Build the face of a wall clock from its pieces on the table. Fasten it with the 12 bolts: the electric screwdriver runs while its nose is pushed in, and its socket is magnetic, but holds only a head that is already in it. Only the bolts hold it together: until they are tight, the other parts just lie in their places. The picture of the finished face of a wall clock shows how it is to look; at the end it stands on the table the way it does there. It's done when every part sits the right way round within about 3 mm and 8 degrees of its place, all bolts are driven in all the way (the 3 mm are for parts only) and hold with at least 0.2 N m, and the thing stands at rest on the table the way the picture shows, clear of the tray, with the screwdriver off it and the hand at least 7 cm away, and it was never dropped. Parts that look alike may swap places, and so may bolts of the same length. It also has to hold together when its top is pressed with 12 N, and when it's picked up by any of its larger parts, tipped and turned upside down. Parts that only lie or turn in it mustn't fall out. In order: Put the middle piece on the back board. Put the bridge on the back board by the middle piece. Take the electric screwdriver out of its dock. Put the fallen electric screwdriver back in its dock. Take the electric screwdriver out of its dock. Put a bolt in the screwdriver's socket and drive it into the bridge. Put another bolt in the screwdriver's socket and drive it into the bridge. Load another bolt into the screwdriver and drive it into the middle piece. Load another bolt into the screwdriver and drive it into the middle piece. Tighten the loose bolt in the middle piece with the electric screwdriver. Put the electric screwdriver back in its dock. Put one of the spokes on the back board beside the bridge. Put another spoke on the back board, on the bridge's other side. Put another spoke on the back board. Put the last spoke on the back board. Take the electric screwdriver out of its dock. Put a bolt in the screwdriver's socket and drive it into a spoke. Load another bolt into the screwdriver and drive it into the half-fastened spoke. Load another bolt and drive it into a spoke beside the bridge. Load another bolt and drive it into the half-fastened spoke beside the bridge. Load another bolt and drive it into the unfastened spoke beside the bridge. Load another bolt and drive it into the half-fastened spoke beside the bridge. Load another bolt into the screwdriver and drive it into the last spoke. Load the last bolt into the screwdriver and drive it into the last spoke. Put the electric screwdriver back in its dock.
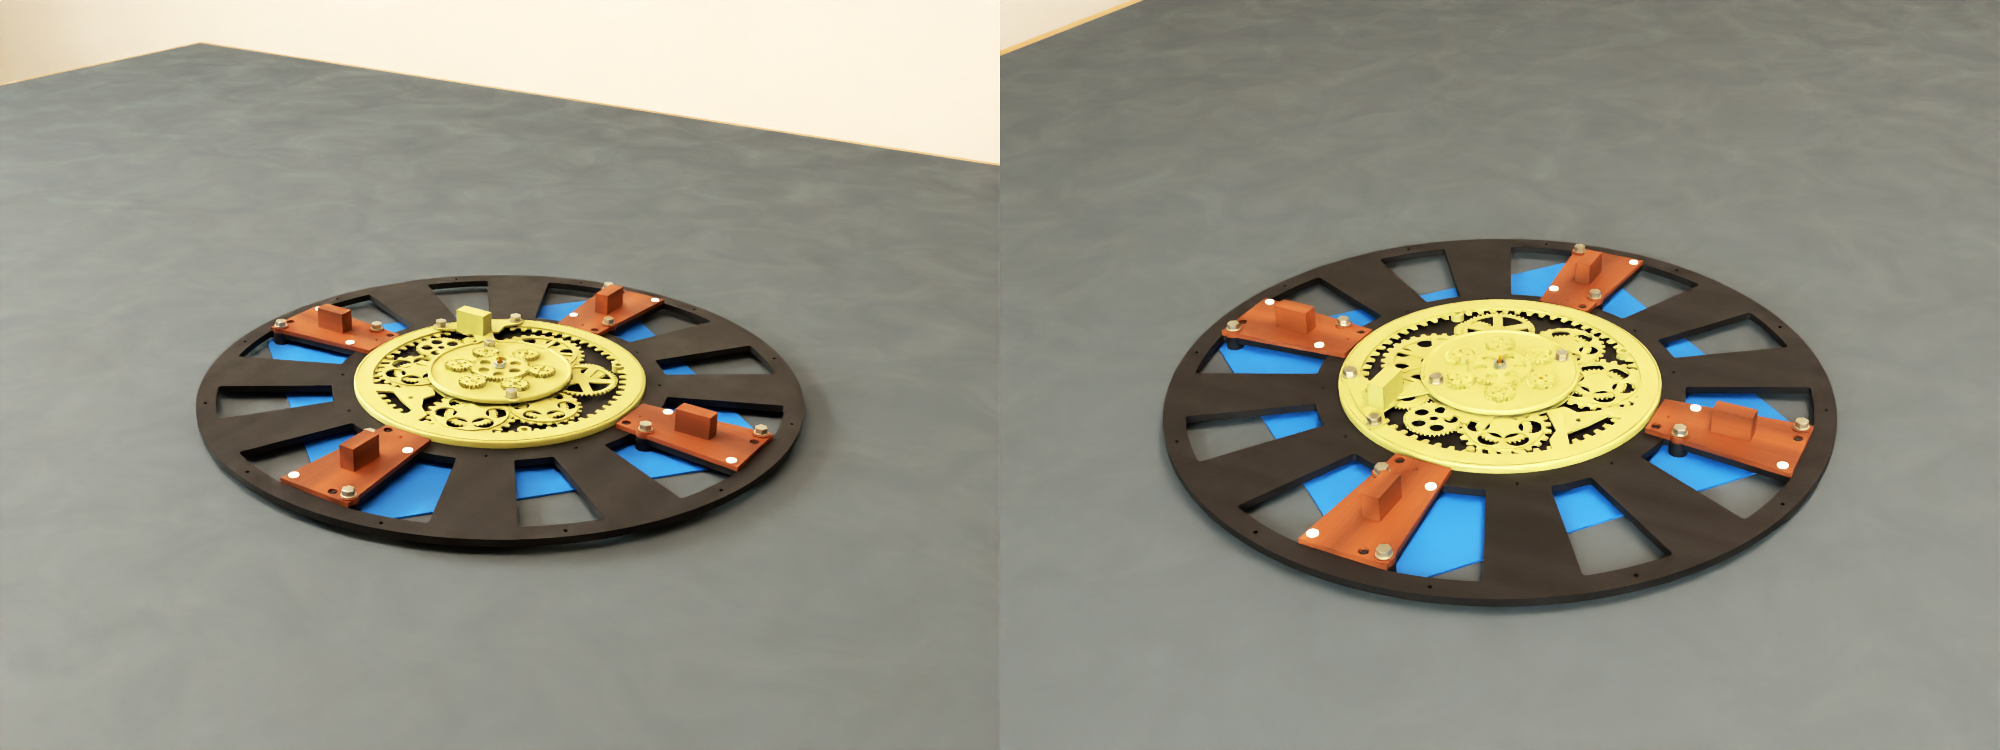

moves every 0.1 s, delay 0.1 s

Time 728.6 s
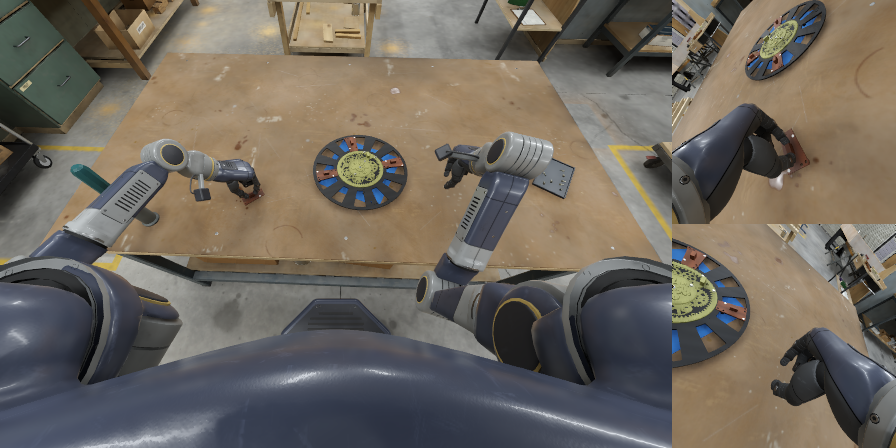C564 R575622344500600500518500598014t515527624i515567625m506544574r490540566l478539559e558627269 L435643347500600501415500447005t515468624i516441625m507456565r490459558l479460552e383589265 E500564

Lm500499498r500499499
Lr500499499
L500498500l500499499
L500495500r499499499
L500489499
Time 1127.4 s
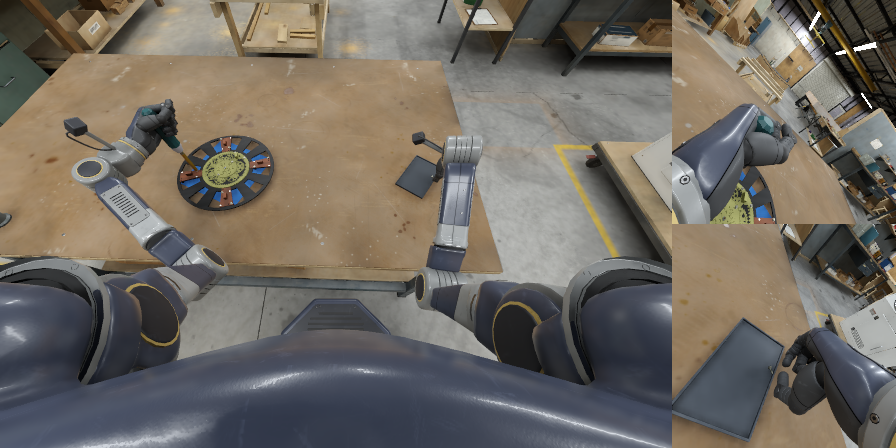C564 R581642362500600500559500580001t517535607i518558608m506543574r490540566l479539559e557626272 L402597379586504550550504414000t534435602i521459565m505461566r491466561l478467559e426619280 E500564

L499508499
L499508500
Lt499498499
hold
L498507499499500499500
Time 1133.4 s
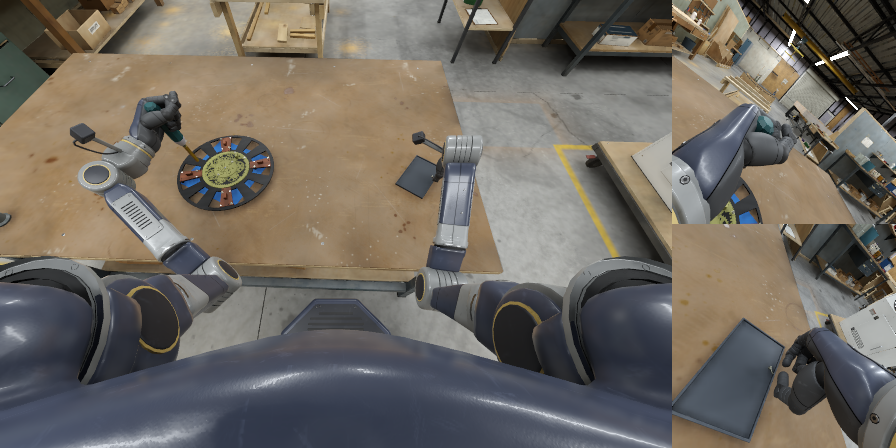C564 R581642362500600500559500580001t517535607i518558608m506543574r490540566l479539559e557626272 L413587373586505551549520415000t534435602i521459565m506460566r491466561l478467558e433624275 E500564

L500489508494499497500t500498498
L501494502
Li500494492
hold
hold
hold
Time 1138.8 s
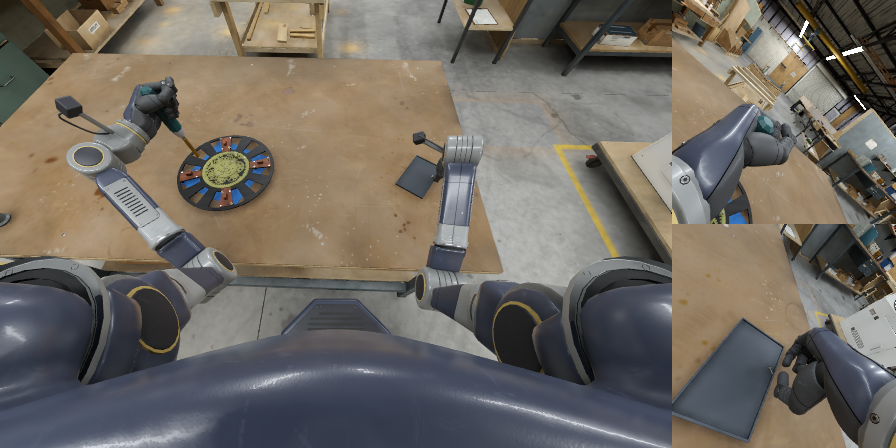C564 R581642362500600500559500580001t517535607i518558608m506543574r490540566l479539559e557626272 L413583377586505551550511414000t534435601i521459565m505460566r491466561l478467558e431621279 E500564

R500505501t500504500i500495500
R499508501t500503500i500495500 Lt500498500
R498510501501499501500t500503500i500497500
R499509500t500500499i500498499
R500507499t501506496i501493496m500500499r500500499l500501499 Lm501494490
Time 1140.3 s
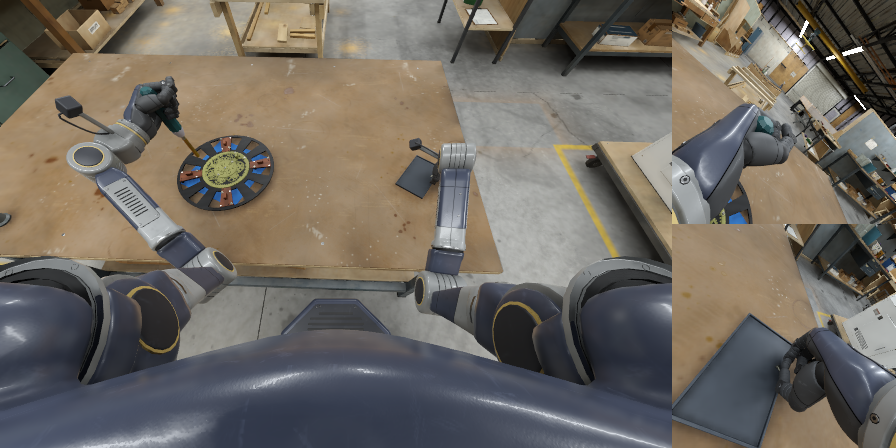C564 R580648363500600501559500581000t517541606i520551607m507543565r490540559l479539553e557627270 L413583377586505551550511414000t535434601i521459565m506460566r491466561l478467558e431621279 E500564

R496501503r500501499l500501499
R495501504t501507496i501494496m500501499r500501499l500501499
R494501504t501506497i499495497m500501499r500501499
R493501503r500501499l500501499
R493501503r500502499l500501500
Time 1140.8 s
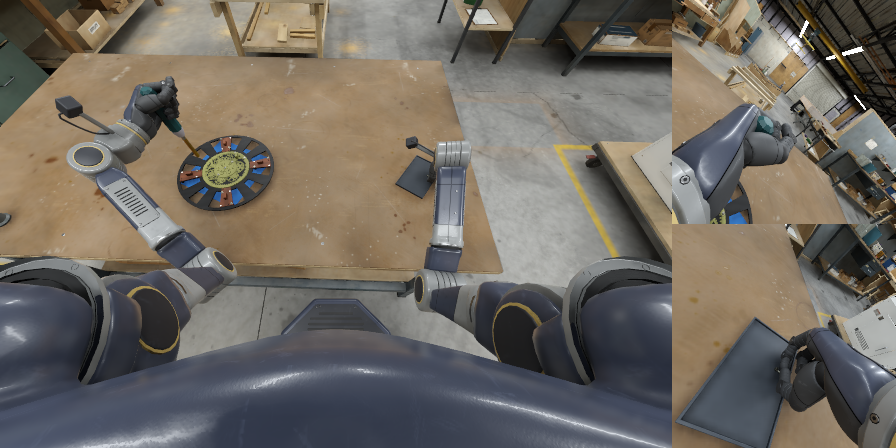C564 R578648365500600500559500581000t516541606i521551607m507545563r490541557l478541551e557626271 L413583377586505551550511414000t535434601i521459565m505460566r491466561l478467558e431621279 E500564

R494501504t502505497 Lm500494490
R495501504
R496501502
R497501501i501495498
Lt499499500
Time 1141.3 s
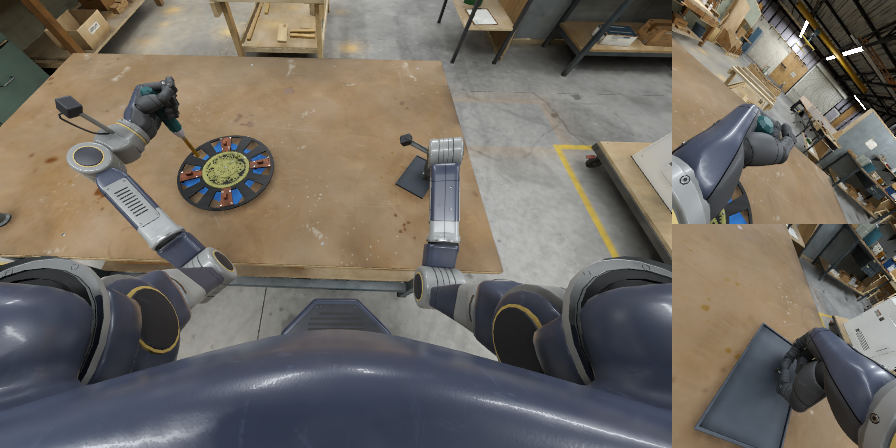C564 R575648368499600501559500581000t516541606i520551607m507545562r490543556l478542551e556626273 L413583377586505551550511414000t535434601i521459565m505460566r491466561l478467558e431621279 E500564

Rt502505498
hold
hold
hold
R500500499
R500498499
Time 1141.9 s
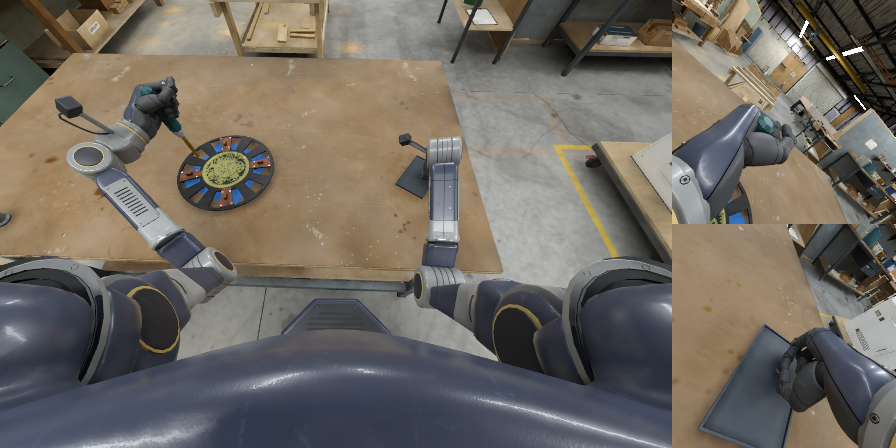C564 R574648368499600501559500581000t516541606i520550607m507545563r490543556l478542551e556626273 L413583377586505551550511414000t534435602i521459565m505460566r491466561l478467558e431621279 E500564

R501493498t502504498i500497498m500500501r500500501 Lt500498499r498489494
R503486498t501500499i499501499m500499505r500499502l501498503
R507482495t501496500i499507500m500501507r500499505l501498506
R509481493t501494500i499508500m500499509r500498505l501498507 Lt499498498
R509483493t500495501i499506501m500498505 Lr499489494
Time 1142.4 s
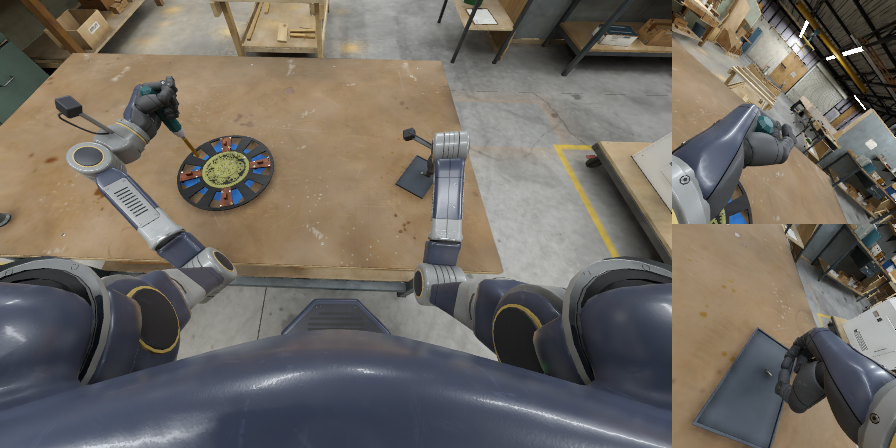C564 R576642366500600500559500581000t518538606i519555607m507545568r490542560l479540555e556625274 L413583377586505551550511414000t535435602i521459565m505460566r490466561l478467558e431621279 E500564

R507487495m499499504r500500502l500499503
R504492497r500500502
R502497498
Rm500500501r500500502
Rr500500502
hold
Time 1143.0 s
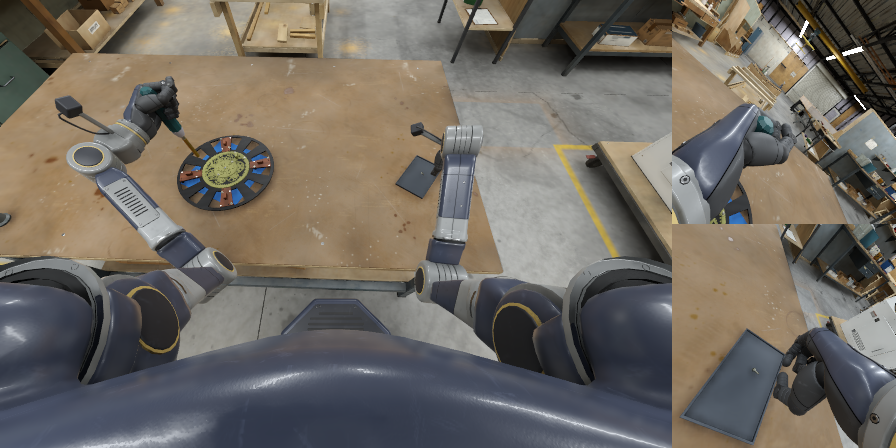C564 R578637365500600501559500581002t517534607i518559608m506543574r490541564l479539560e557625275 L413583377586505551550511414000t534434601i521459565m505460566r490466561l478467558e431621279 E500564

Rr500499501
Lr499489494
Lm501494490
hold
hold
Lm500494490
hold
hold
Lt500499499
hold
hold
hold
Lm499494490
Lt499499500
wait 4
Lm500494490
Ri500499500
R500499499500498500500t500501500
R500499499500495500500
R500500500500488500500 Lt500498499
R499501501500481500500
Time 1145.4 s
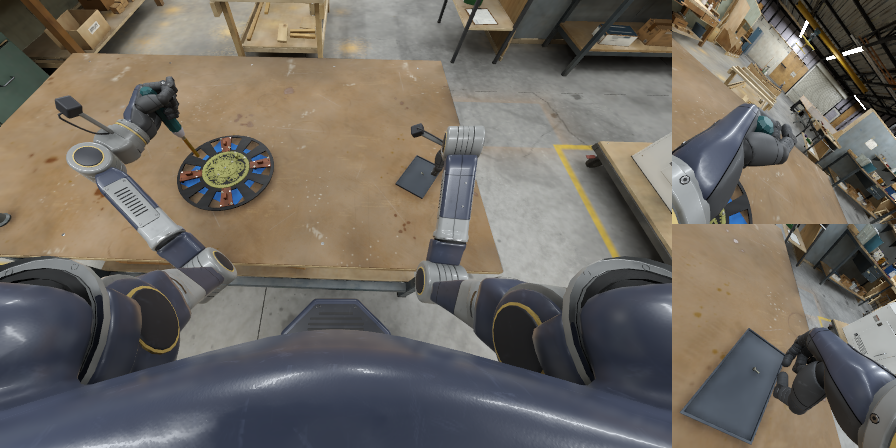C564 R578637365500600500554500584001t517535607i518559608m506543574r490540566l479539560e557625275 L413583377586505551550511414000t534435602i521459565m505460566r491466561l478467558e431621279 E500564

R498502502501477500500
R498502502501475500500
R498501501500473500500
R498501502500473500500 Lt499498498
R498502502500473500500
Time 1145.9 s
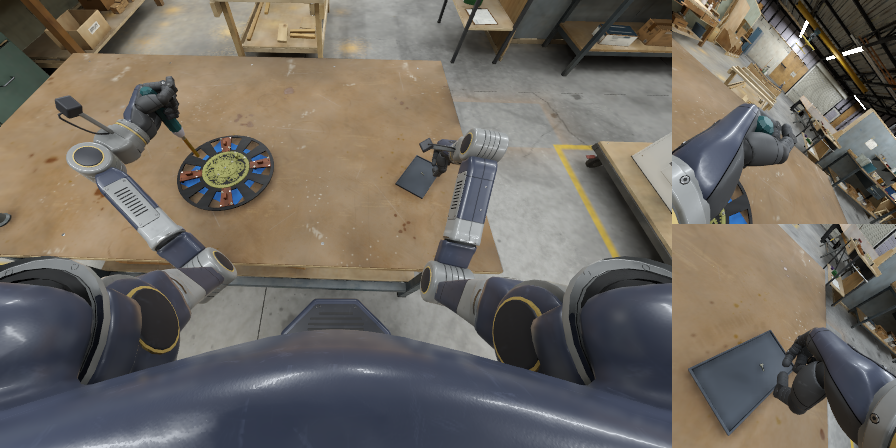C564 R576639367500600500505500600001t517535607i518559608m506543574r490540566l479539560e561624275 L413583377586505551550511414000t535435602i521459565m505460566r491466561l478467558e431621279 E500564

R497502502500473500500
R497501502501474500500
R498501502501474500500
R498501501500473500500
R498501502500473501500
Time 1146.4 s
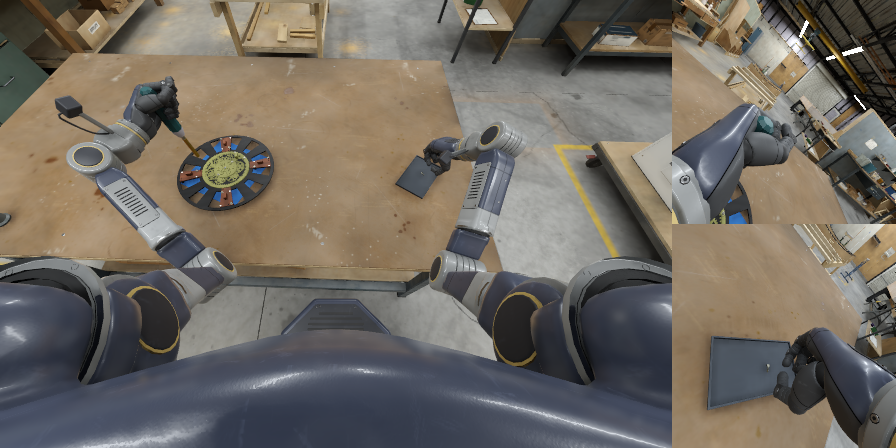C564 R575640368500600500461500592001t517535607i518559608m506543574r490540566l479539560e566622279 L413583377586505551550511414000t534434601i521459565m505460566r491466561l478467558e431621279 E500564

R497502502500473501500 Lr499489493
R498502502500473500500
R497501502500474500500 Lt500499500i500494492m501494490
R498501502500474500500
R498501501500474500500
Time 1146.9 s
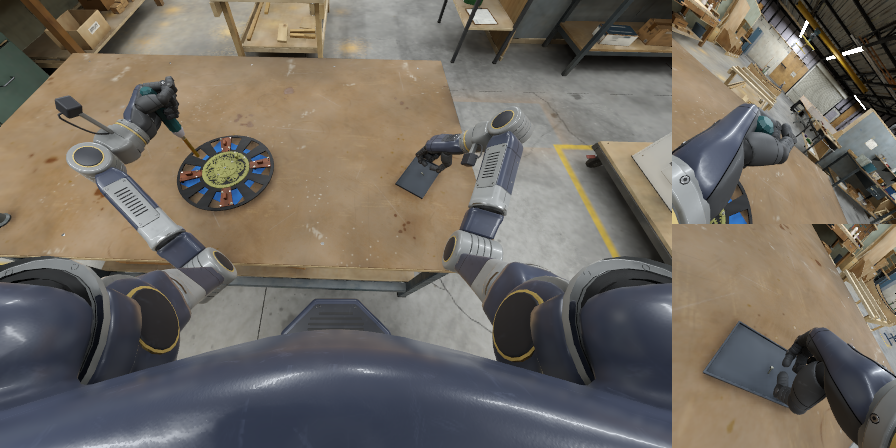C564 R573641370500600500421500561001t517535607i518559608m506543574r490540566l479539560e572615288 L413583377586505551550511414000t535435602i520459565m506460566r491466561l478467558e431621279 E500564

R498501501500475500500 Lm500494490l501491493
R498501501501481500500
R498500501501487500500 Li501495491
R499500499500493500500 Lt499498499l500492492
R500499499
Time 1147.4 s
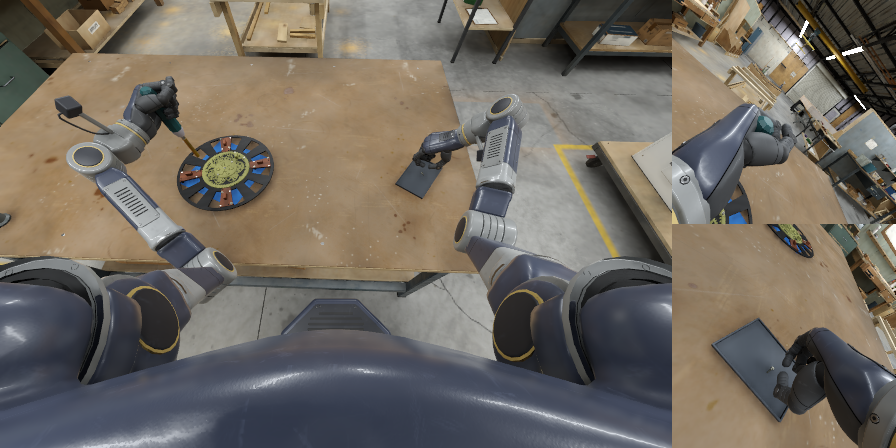C564 R572642371500600500404500529001t517535607i518559608m506543574r490540566l479539560e576607296 L413583377586505551550511414000t535435602i520459565m506460566r491466561l478467559e431621279 E500564

Lr499489494
hold
Lm499494490
hold
hold
Lt499498498
hold
hold
Ll500492492
hold
Lt500499499
hold
Lm500494489r499490493
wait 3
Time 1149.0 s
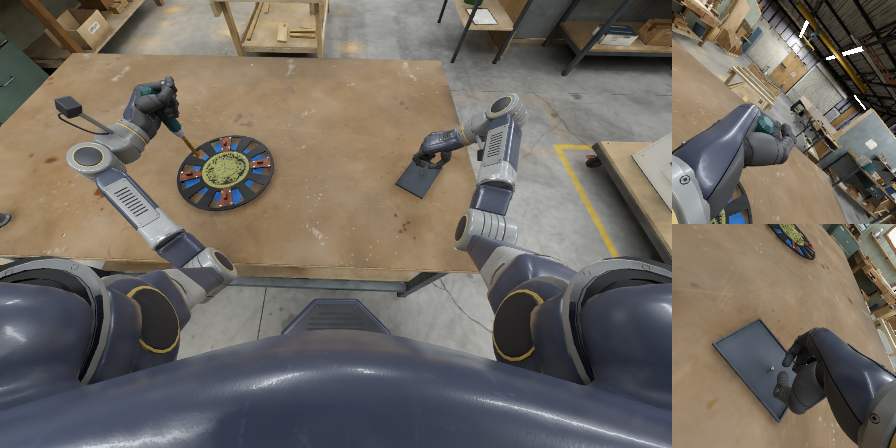C564 R572642371500600500404500528001t517535607i518559608m506543574r490540566l479539560e576606296 L413583377586505551550511414000t534435602i521459565m505460566r491466561l478467559e431621279 E500564

Lt499499500
hold
hold
Li501495490
hold
Lt500498499
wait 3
Lm501494490l499492492
Lr498489494
Li500495491
R500500498
R500502496 Lm500494490r499489494l500492492
R500504493
R500506490
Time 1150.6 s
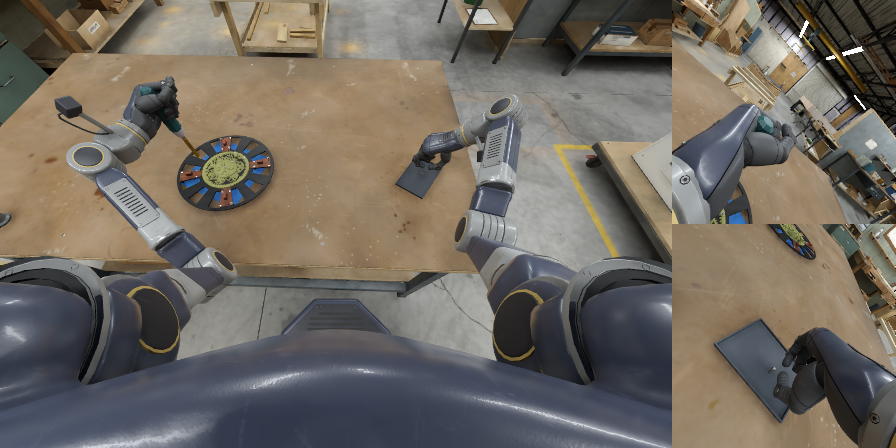C564 R572642370500600500404500528001t517535607i518559608m506543574r490540566l479539560e576607296 L413583377586505551550511414000t535435602i520459565m506460566r490466561l477468558e431621279 E500564

R500508490
R499509491
R500509494 Lm499494490l501492492
R500507498
R500505499
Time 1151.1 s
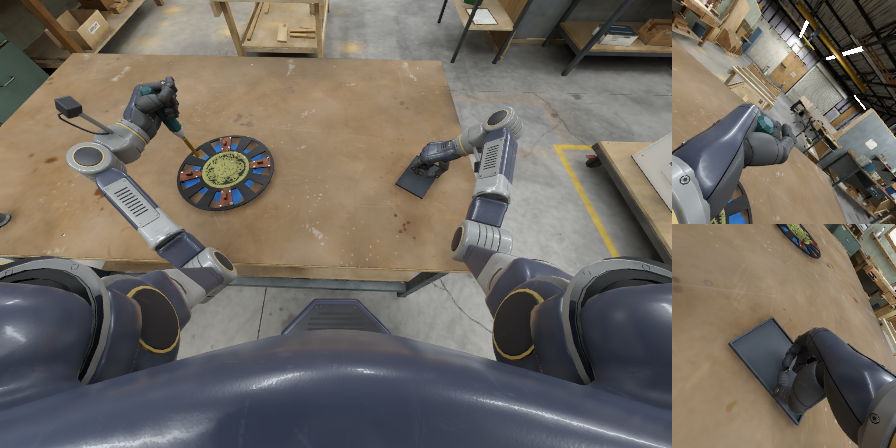C564 R572647366500600500404500528001t517535607i518559608m506543574r490540566l479539560e575611292 L413583377586505551550511414000t535435602i520459565m505460566r490466561l478467558e431621279 E500564

R500503499500499500500 Lt499498498
hold
Li501495491
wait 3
Lm500494490
R501500501
R502500503 Lt500499500
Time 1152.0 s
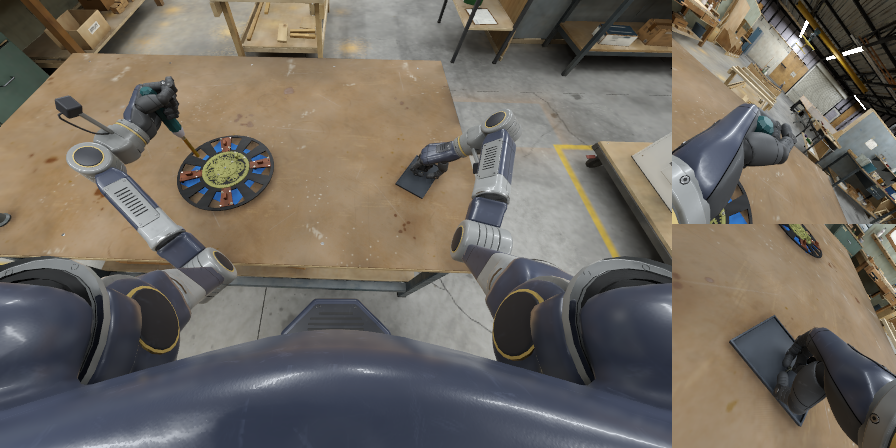C564 R572648366500600500404500528001t517535607i518559608m506543574r490540566l479539560e575611292 L413583377586505551550511414000t534434601i521459565m505460566r490466561l478467558e431621279 E500564

R502500505 Lr499489494
R502501505
R502500504
R501500503i499501500
hold
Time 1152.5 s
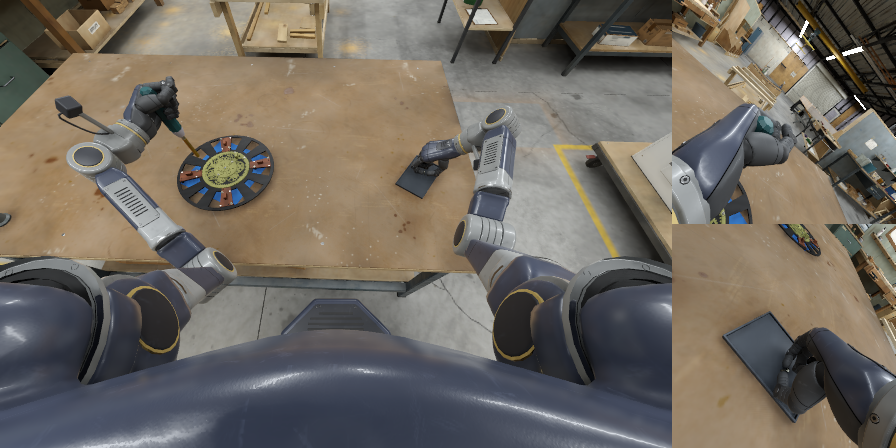C564 R573648369500600500404500528000t518535607i519558608m506543574r490540566l479539560e576608294 L413583377586505551550511414000t535435602i521459565m505460566r491466561l478467558e431621279 E500564

Rt500500499i500499500 Lt499498499
R500499499t500502498i500497499m500500499r500500499l500500499
Rt501504497i501495498m500500497r500500497l501500497
Rt501504498i501495498m500500497
Rt500502500i500498500m500500497r500500497l501501497
Rt500502500i500498500m500500497r500500497l500500497
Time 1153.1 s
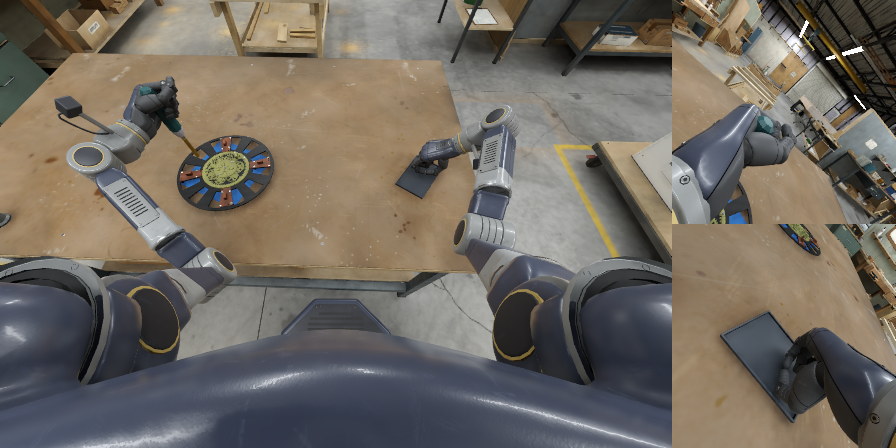C564 R573648369500600500404500528000t518539604i519554606m506543572r490540563l479539557e576608294 L413583377586505551550511414000t534435602i521459565m505460566r491466561l478467558e431621279 E500564

Ri500498499m500500497r500500497l500500498 Lt500498498m501494490
Rt500503499i500497499m500500497r500500497l500500498
Rt500503499m500500497r500501497l500501498
Rm500500497l500501498
Rt500503499i500496498m500500497 Lt499498499m500494490
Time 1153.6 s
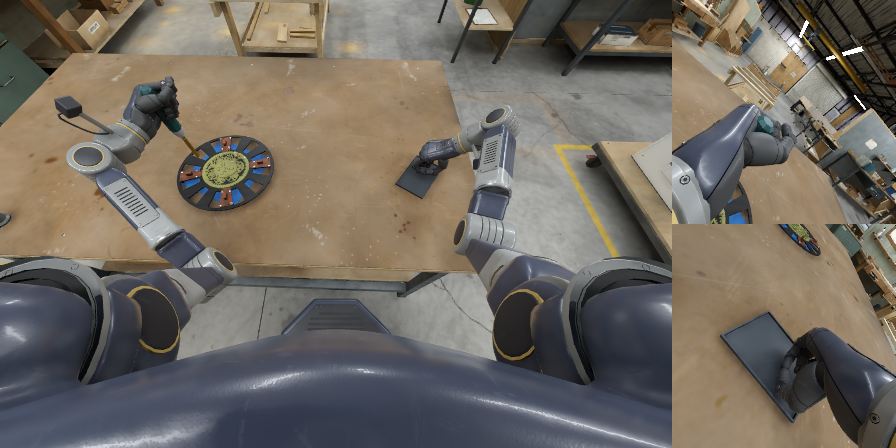C564 R573648369500600500404500528000t518540605i519553607m506543567r491540559l479540553e576608294 L413583377586505551550511414000t535434601i521459565m506460566r491466561l478467558e431621279 E500564

R500500498i501496498m500501498r499501498l500501499
Rm500501498l500501499
Rt501504499m500501499r499501499
Rt500504499m500501499r500502499l500501499 Lm499494490
Li500495491
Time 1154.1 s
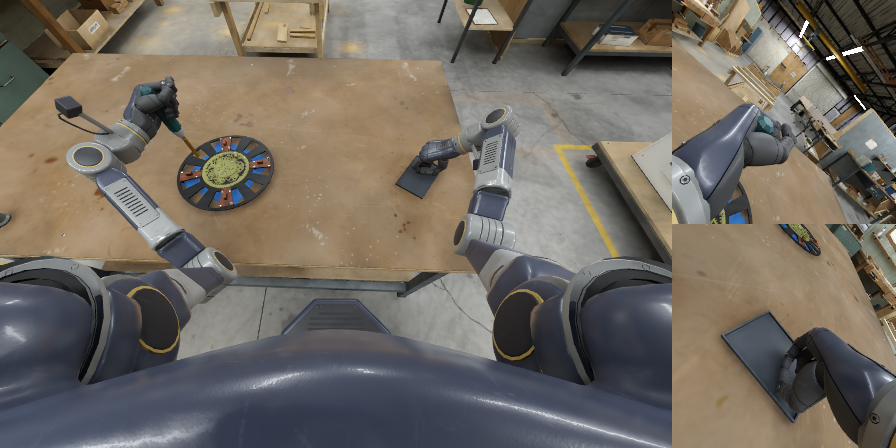C564 R573648369500600500404500528000t518540605i519553607m506545563r490542556l478541551e576608294 L413583377586505551550511414000t535435602i521459565m506460566r491466561l478467558e431621279 E500564

hold
Rt501506497i501494497m500500501e495499504
R500498499t501510494i502490494r500500501l500500501
R500496499t502513492i503487491
R501490499i503487491
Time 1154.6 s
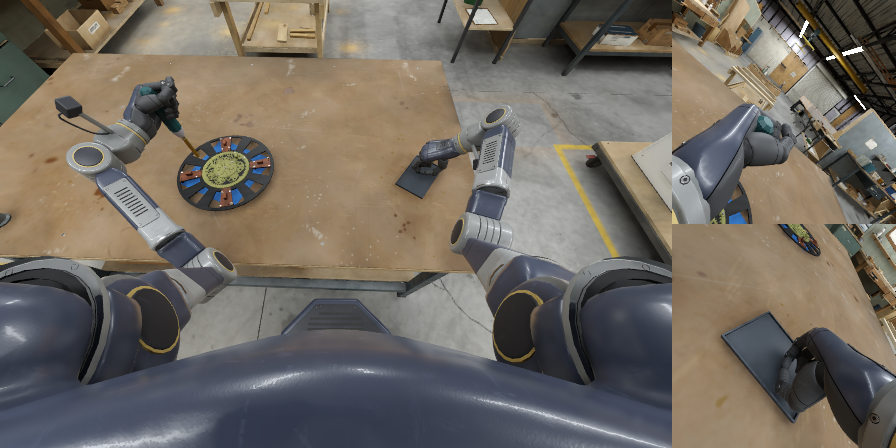C564 R573648369500600500404500527000t518540605i519553607m506545563r490543556l478542551e575608295 L413583377586505551550511414000t534435602i520459565m505460566r491466561l478467558e431621279 E500564

R501486499t502514492i503486491m500500499r500500499l501500500
R501486499
R500489499t502514491
R500494499
R500498499 Lm500494490
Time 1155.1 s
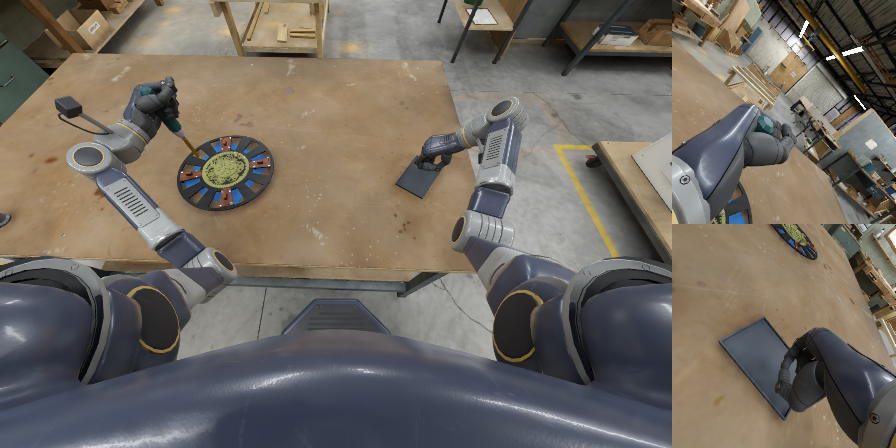C564 R573642369500600500404500528000t518541606i519553608m506545563r490543556l478542551e575607296 L413583377586505551550511414000t534435602i520459565m505460566r491466561l478467558e431621279 E500564

Li501495491
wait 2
R499497499500501500500 L504498498500501501500
R496493498501504499500 L511497497500502501500t500499499r499490493
R491486495504508498500 L522495496499504500500
R486478493506512496500 L535493494499507500500
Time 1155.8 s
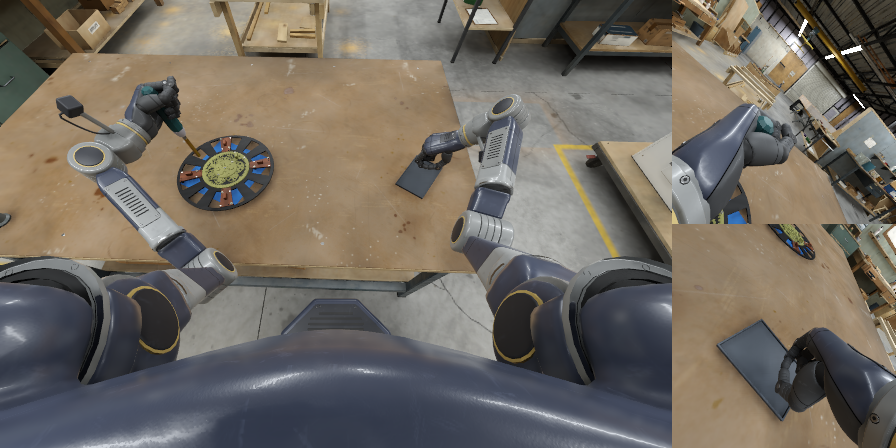C564 R572641369501600500405501530000t518541606i519553608m506545563r490543556l478542551e575608295 L415583376587505550549512414000t535435602i521459565m505460566r491466561l478467558e431621278 E500564

R483476490508516495500 L544492491499509501500
R482480488510518494500 L548492490499509501500r499489494l500492492
R482486486511519494500 L549491490499509500500
R482491485511519493500 L549490490499510500500t499498500
R482493484511518493500 L548490491499510500500
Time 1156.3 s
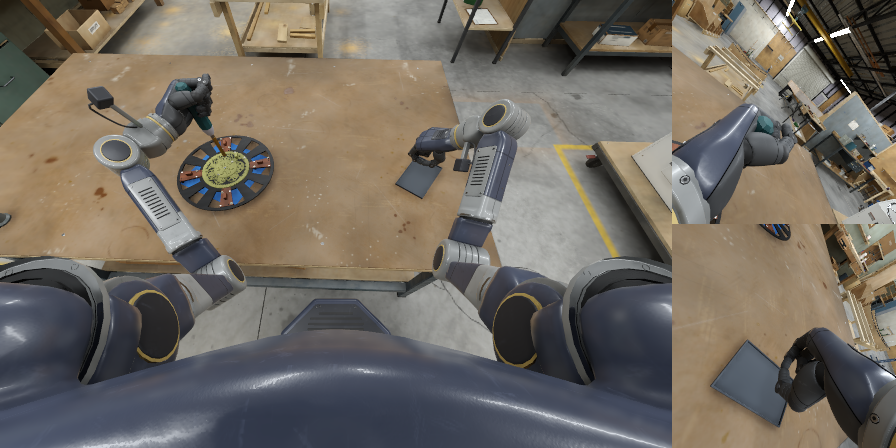C564 R564631364513598515418502557000t518541606i519553608m506545563r490543556l478542551e566620283 L438579372593505536536510407000t535435601i521459565m505460566r491466561l478467558e437624275 E500564

R482493484511518492500 L548490491499510501500m501494490
R482493485511519492500 L549491491499510501500
R481494485512519493500 L549491491499510500500
R480495485512514491500 L549490490499509500500
R480496484512506486500 L549490490499509501500t499498498m500494490
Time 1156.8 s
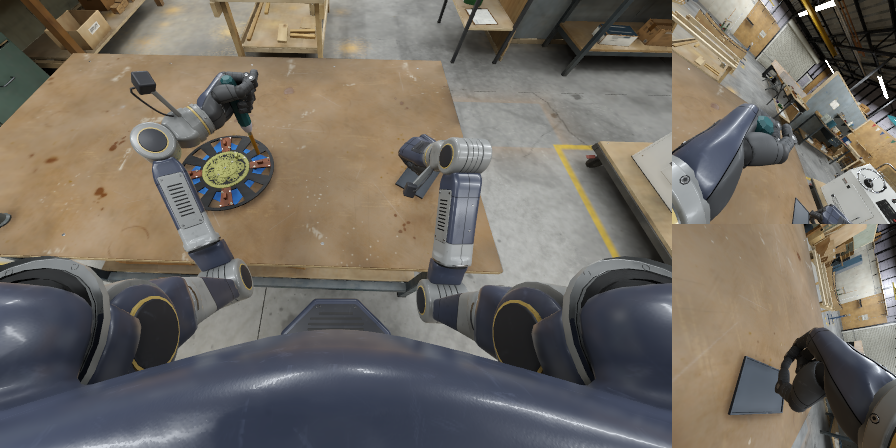C564 R554627357534590527444497582000t518541606i519553608m506545563r490543556l478542551e557628264 L465574367598505518517508402000t535435603i521459565m506460566r491466561l478467558e441625275 E500564

R480497483513499483500 L549491491499509501500
R479498483513496482500 L550492491499510500500
R479499483512495481500 L550492490499510500500e504497508
R479500483512495480500 L550491490499509501500m499494490
R480501484512495480500 L549490491499509501500
